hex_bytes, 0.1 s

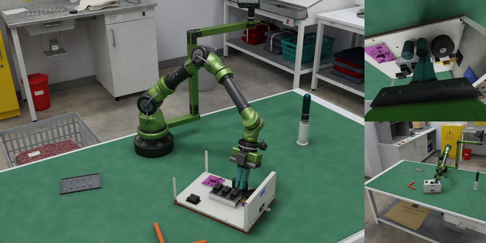R 162 840 1145, -20 94 -29, 81 0 -58, 5. Camera 905, -2 46 89, 100 4 0

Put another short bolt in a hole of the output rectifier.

800800800800800800F07
